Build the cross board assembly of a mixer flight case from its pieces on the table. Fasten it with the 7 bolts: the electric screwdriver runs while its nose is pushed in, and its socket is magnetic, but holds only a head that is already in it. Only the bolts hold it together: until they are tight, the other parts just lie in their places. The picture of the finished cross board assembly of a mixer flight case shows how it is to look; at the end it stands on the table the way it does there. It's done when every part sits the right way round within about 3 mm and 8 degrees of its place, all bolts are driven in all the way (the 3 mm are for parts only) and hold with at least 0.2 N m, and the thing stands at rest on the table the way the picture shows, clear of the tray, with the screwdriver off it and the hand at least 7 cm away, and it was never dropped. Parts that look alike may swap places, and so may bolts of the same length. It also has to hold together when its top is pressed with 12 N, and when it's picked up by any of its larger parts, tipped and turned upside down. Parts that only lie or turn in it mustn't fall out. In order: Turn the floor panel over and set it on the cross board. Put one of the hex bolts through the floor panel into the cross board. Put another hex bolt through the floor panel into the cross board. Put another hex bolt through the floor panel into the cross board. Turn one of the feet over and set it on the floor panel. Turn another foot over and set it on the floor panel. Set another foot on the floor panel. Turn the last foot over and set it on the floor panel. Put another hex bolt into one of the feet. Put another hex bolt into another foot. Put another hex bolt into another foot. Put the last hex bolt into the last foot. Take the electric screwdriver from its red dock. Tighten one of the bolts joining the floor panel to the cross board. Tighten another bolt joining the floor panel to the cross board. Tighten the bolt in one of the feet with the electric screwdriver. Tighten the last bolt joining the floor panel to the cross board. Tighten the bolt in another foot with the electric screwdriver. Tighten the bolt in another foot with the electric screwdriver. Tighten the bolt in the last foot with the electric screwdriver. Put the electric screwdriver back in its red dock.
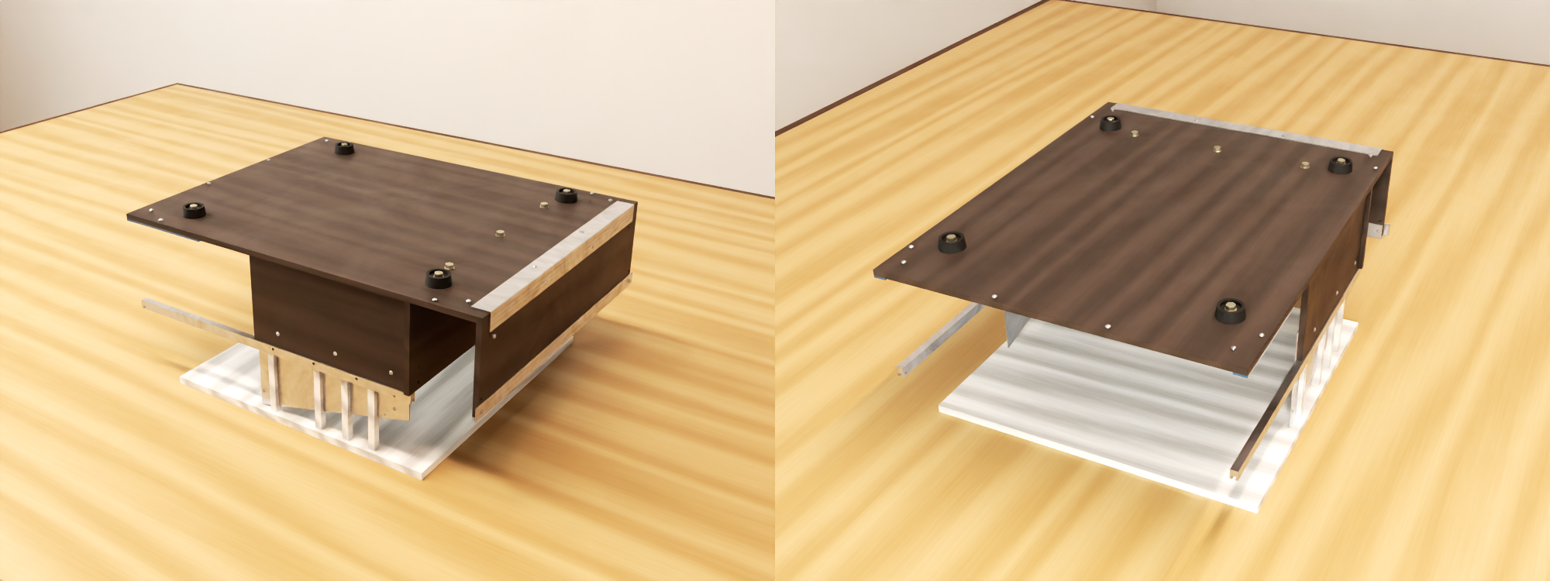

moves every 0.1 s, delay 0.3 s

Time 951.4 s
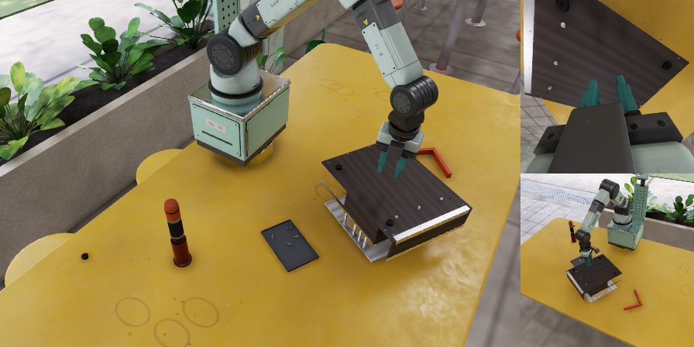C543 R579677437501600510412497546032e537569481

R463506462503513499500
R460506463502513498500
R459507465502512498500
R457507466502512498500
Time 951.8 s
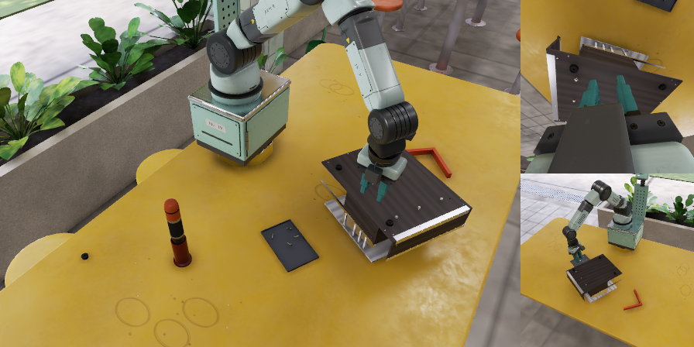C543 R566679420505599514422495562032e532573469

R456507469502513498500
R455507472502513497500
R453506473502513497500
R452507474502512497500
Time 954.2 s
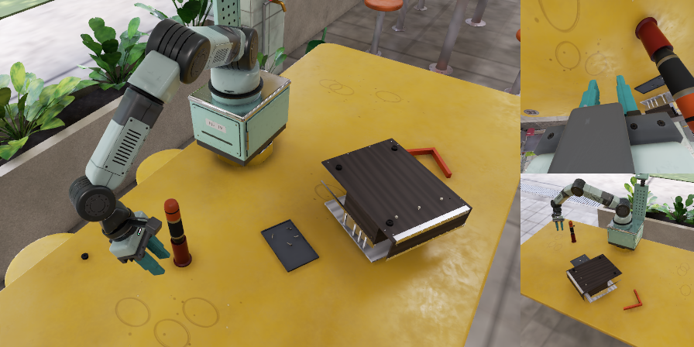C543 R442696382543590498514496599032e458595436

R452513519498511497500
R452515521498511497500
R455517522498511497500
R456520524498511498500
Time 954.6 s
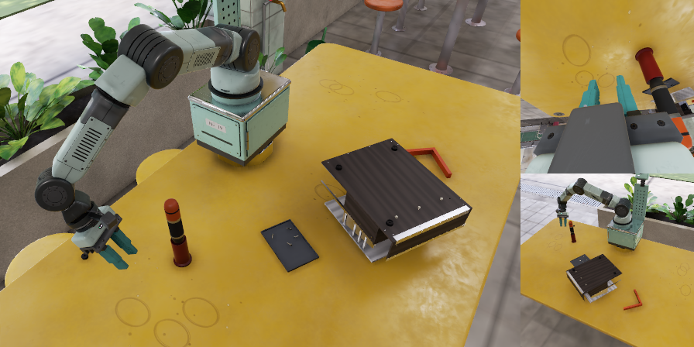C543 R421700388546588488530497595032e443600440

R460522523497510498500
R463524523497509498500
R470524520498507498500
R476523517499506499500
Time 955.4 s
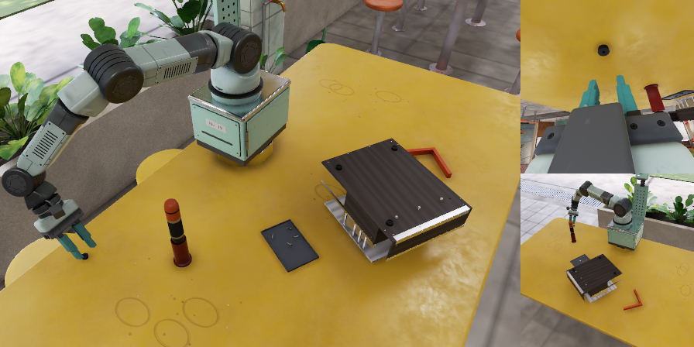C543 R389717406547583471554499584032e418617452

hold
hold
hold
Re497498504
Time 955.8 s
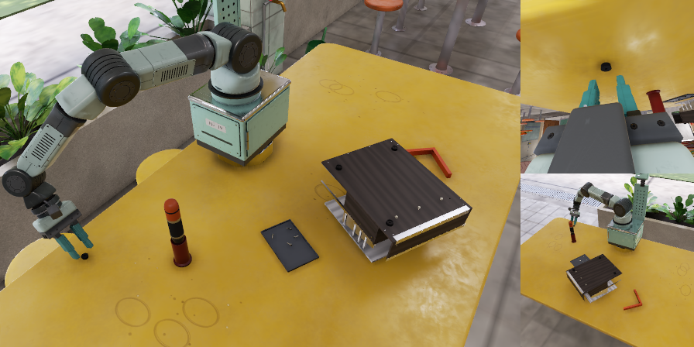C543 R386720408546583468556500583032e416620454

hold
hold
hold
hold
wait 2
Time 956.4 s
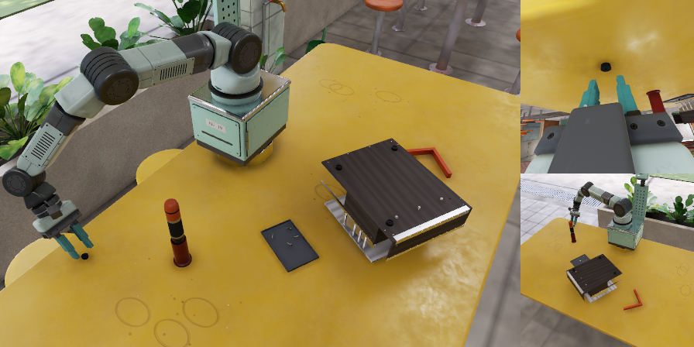C543 R386720408546583469556500583032e415619455

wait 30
R500501500500500500496
R500504500
R500507501
R501511501
R501512501
R500510500500501500500
R500505500
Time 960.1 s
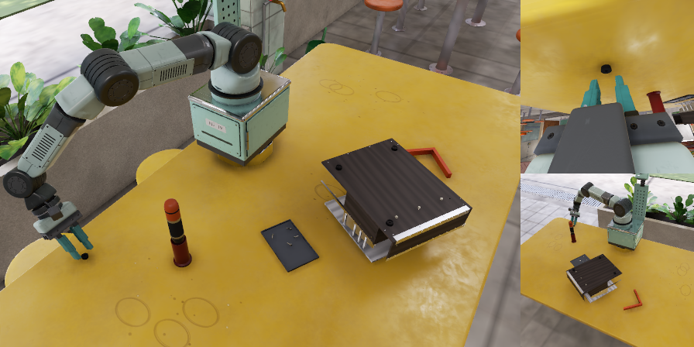C543 R386721408546583469556500583028e415620455

R500502500
R500501500
hold
R500500500500500500487
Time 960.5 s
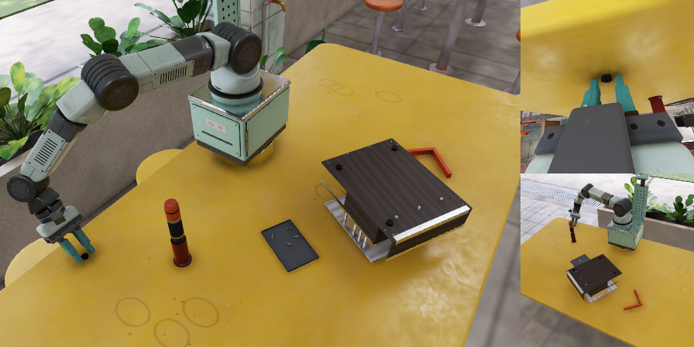C543 R386725408546583468557500582028e414623455

hold
hold
hold
hold
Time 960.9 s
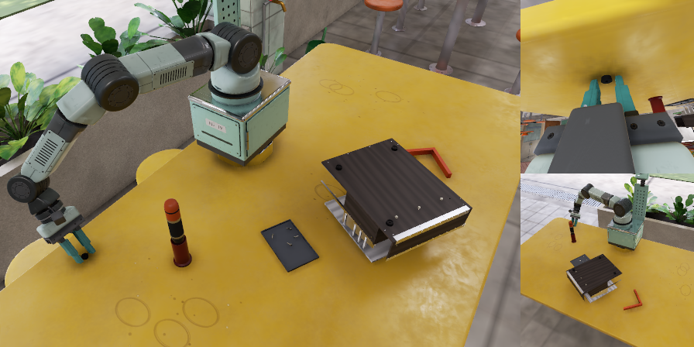C543 R386726408546583468557500582027e414624455

R500500500500500500497
hold
hold
hold
Re496498505
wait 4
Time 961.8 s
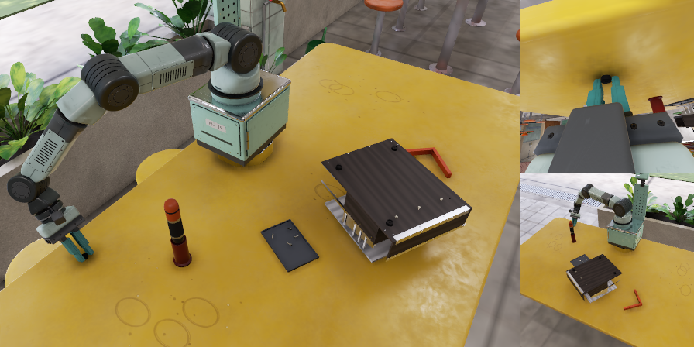C543 R386725408546583468557500582017e414623455

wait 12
R500499500501500502500
R501499500503500504500
R501499499507500509500
R501500499510500514500
R501500499511500516500
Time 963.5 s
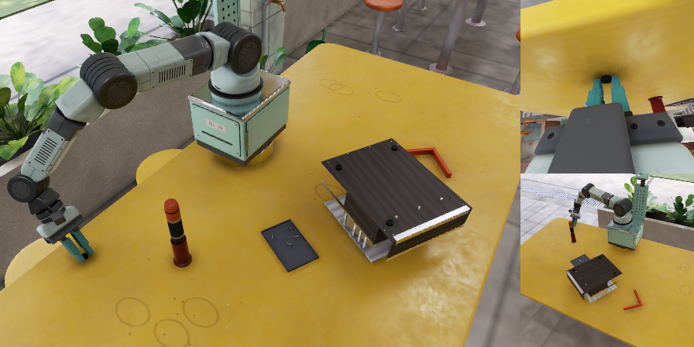C543 R386725408545584469557500582017e414623456

R501501499512500516500
R501501499512500516500
R501501499511500516500
R501502500511500516500
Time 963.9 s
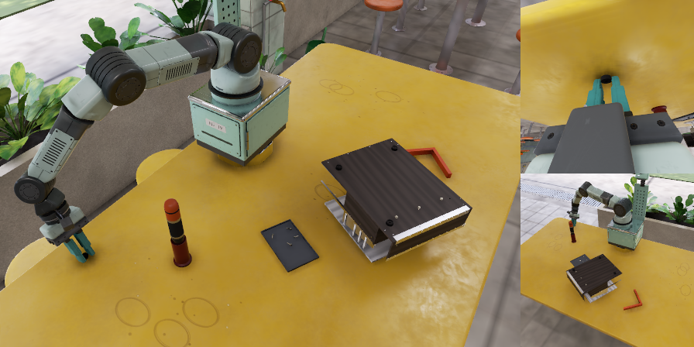C543 R387725408530593479557500582017e422616449

R501502499510500514500
R502502498506500509500
R504501498
R504501498
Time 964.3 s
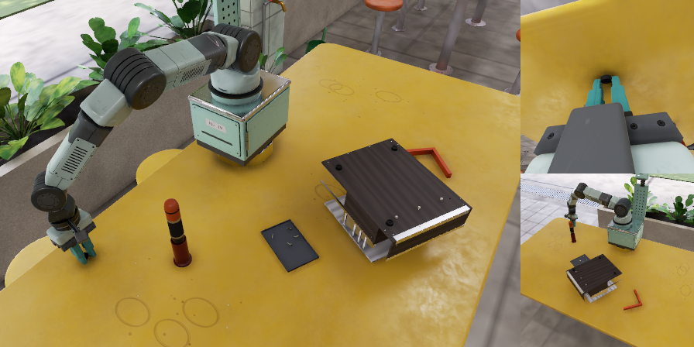C543 R387726408508600495557500582017e436613440

R505502497
R504502497
R505503497
R504502497
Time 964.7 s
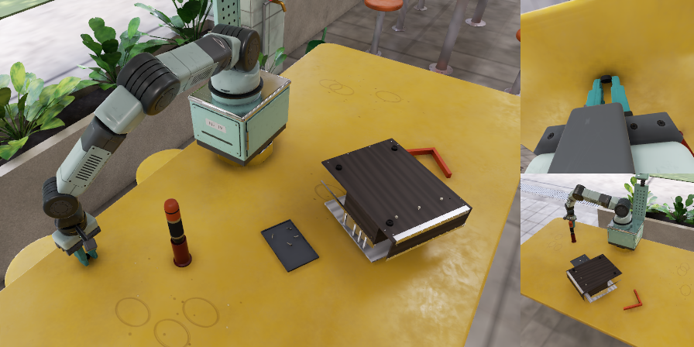C543 R388726407499600500557500582017e442613436

R504502497
R504502498
R504502498
R504503498
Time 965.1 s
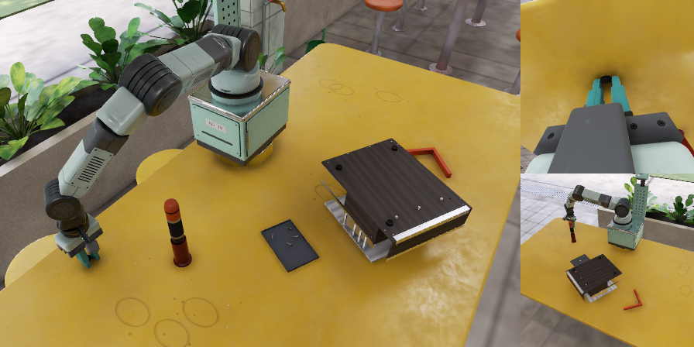C543 R390727406500600500557500582017e443614435

R503503498500500499515
R502503499500500499510
hold
hold
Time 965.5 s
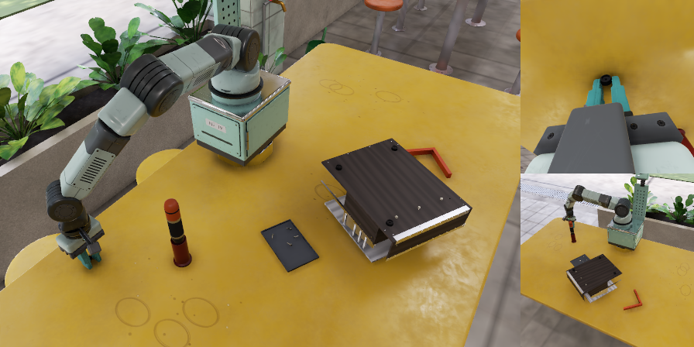C543 R391727405499600500557500582018e444614435

hold
hold
hold
hold
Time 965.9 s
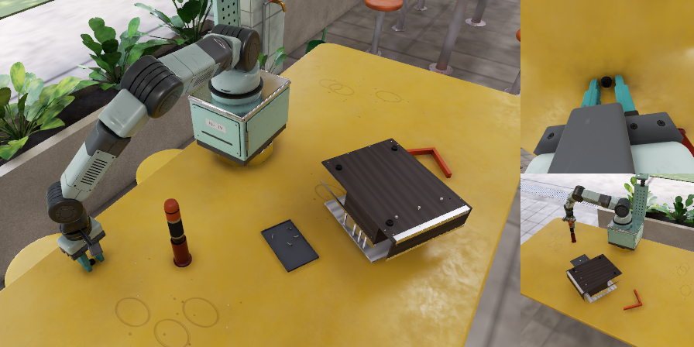C543 R391728405500600500557500582027e444614435

hold
hold
hold
Re496498502
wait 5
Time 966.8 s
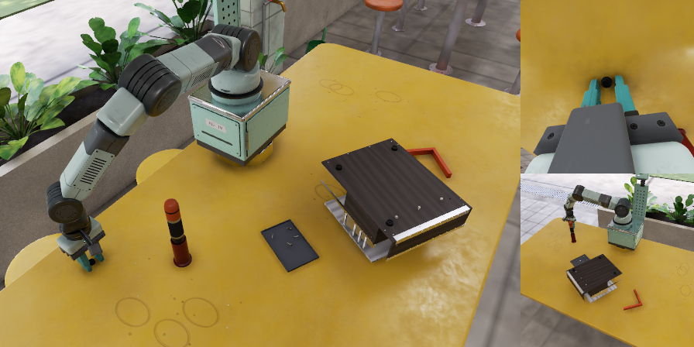C543 R391728405500600500557500582028e442614436

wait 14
R500499500
hold
hold
R500499500500500500473
hold
hold
hold
hold
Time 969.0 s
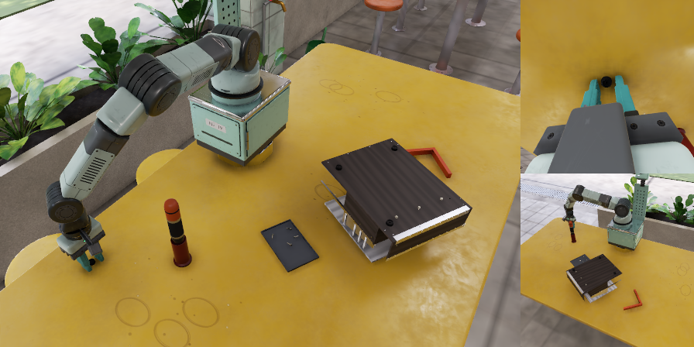C543 R391727405500600500557500582028e443614436

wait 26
R501496499
R503489497500499500500
R511479490500498500500
R520471483500497499500
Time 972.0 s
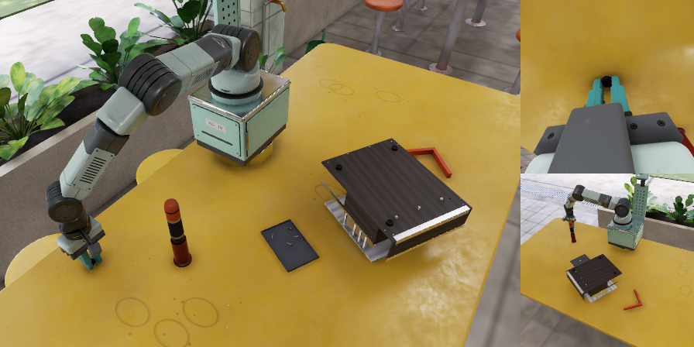C543 R391727405500600500557500582016e443613436

R529469477500495499500
R534470473500494499500
R540474471501494498500
R542478472501494498500
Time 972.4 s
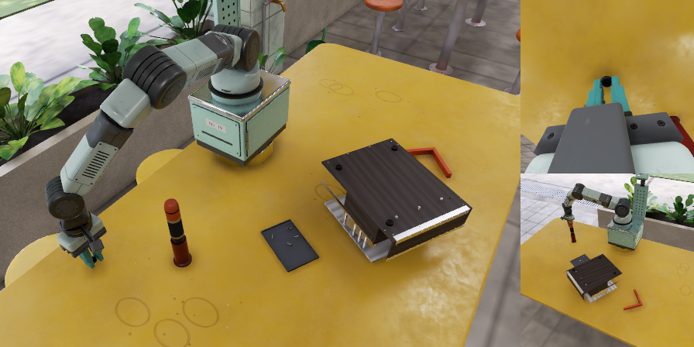C543 R396720401501600500555500583016e447608435

R544481472500493499500
R546484473500493499500
R549486474501493498500
R549489476501493498500
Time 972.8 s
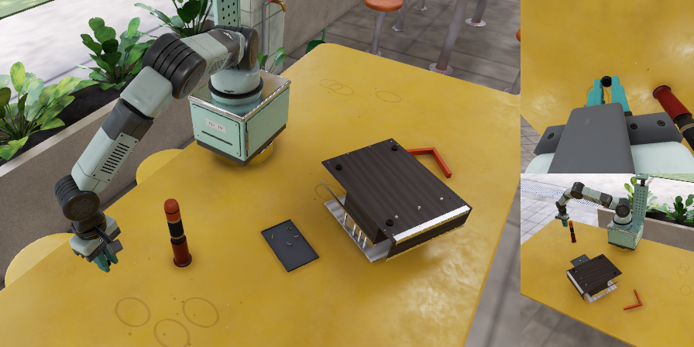C543 R412708389503600500548498588016e458601433

R550490477500493499500
R552490479500494499500
R554491481501493499500
R552492484501493499500
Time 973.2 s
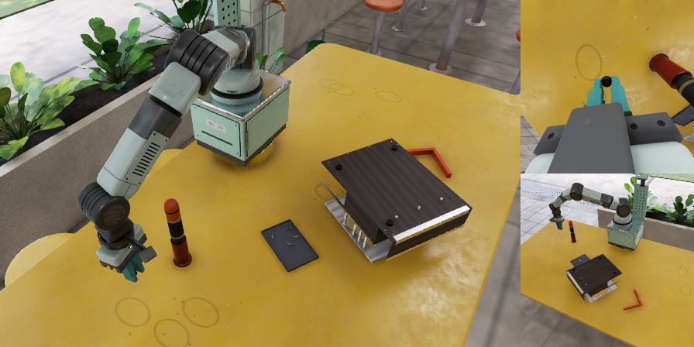C543 R431702379505600501538497592016e470599432

R554492485500493499500
R553492487500494499500
R555493489501493499500
R556493492501493500500
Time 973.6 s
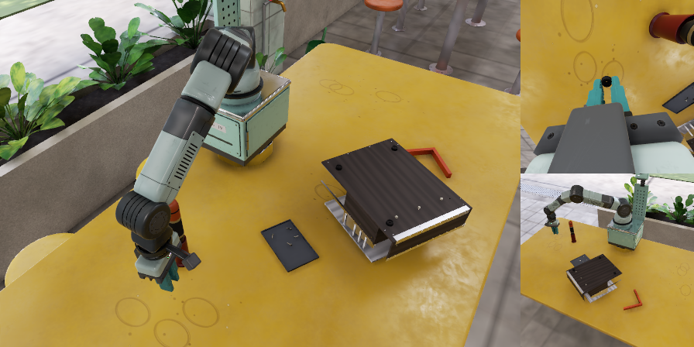C543 R453699371505600503529496596016e482598432

R557493494500493500500
R556493495500493500500
R555493498501493499500
R556493500501493500500
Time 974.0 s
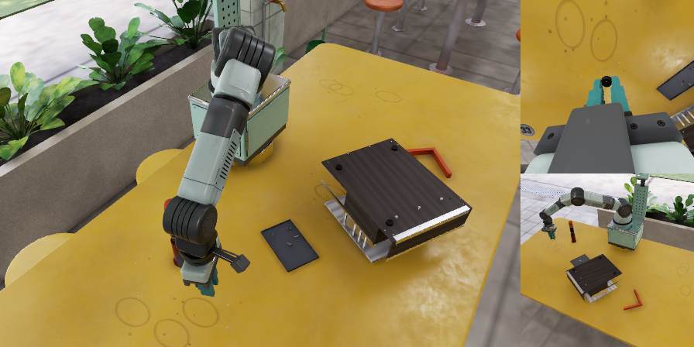C543 R476696367506600504520495598016e494598433

R554492502500494500500
R556492503500494500500
R556492505500494500500
R556493508500493500500
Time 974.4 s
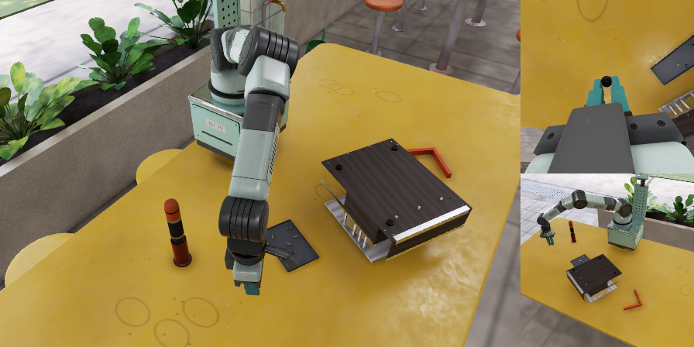C543 R499692366505600505510494599016e505597435

R555492510500493500500
R554491512500494500500
R554492514500494500500
R554491516500494500500
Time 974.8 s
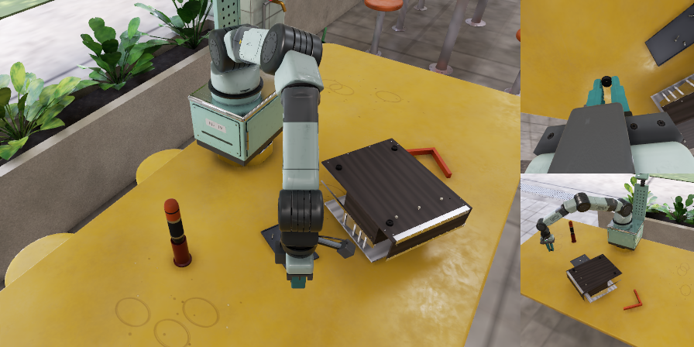C543 R522689368505600506501494600016e516597439

R553492518500493501500
R552491520500493501500
R550492522500494501500
R551491523499494500500
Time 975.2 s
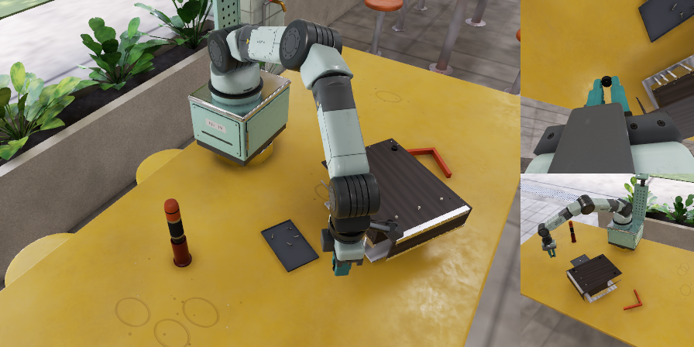C543 R545686374504600506492494600016e526597445

R550492525499494500500
R550492527499494500500
R547493528499494501500
R547494530499494500500
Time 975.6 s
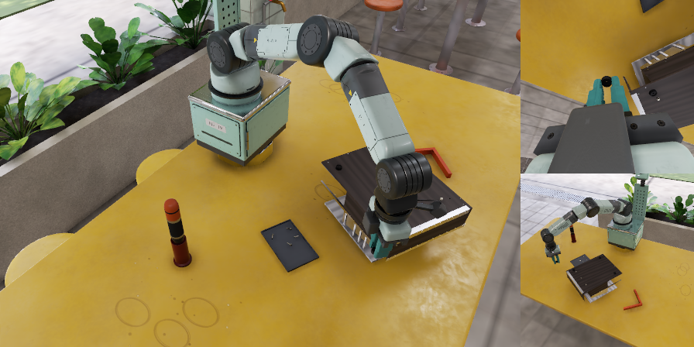C543 R566682383502600506483495598016e536597451

R547495533499494500500
R543496534499495500500
R543498536499494500500
R541500536499494500500
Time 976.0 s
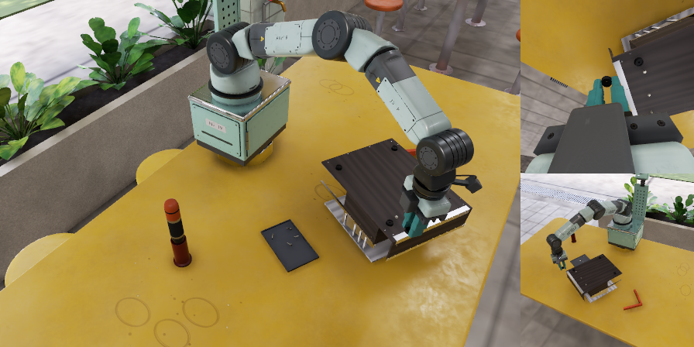C543 R586679395501600504474496597016e544598459

R541505538499494500500
R539508539499495500500
R535514538499496500500
R530517534499496500500
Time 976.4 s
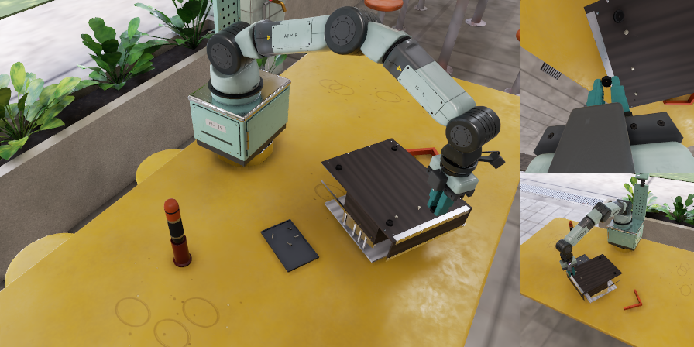C543 R603678410500600503466497594016e552599468

R523520527499496500500
R516521519
R509517511
R503511505
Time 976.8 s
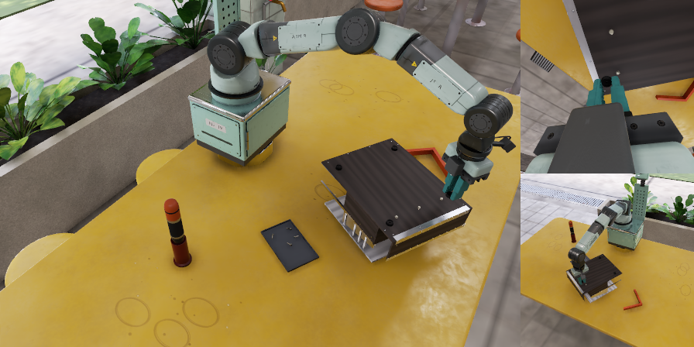C543 R618683426500600501460499592016e559603477

R501505501
hold
hold
R500500500
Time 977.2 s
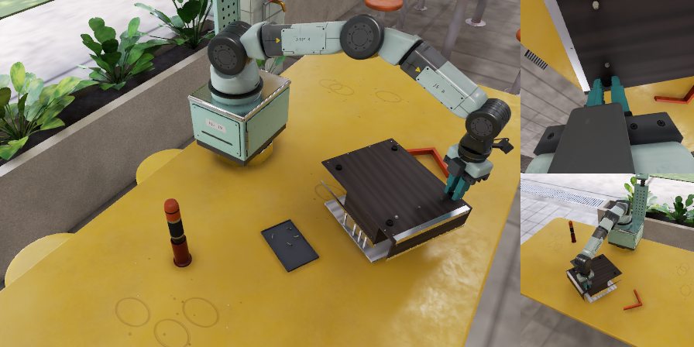C543 R622690431500600501458499591016e561607479

Re498497498
hold
hold
hold
hold
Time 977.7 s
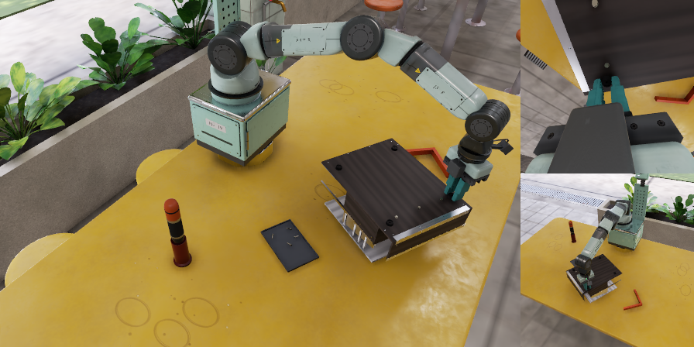C543 R623691431500600501458499591016e561608479

hold
hold
R500500500500499500500
hold
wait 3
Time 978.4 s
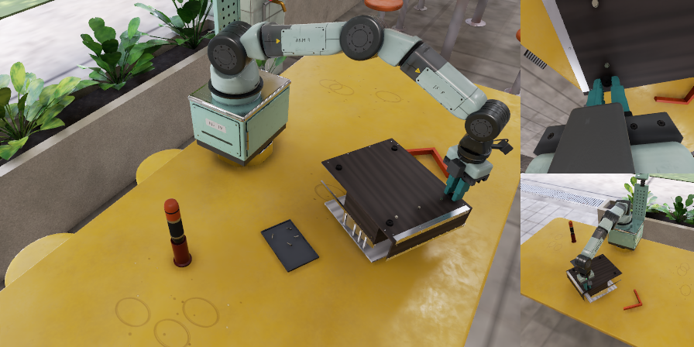C543 R623691431500600501458499591016e561608479

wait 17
R500501500
R500502500
R500503500
R500503500
hold
R500502500
hold
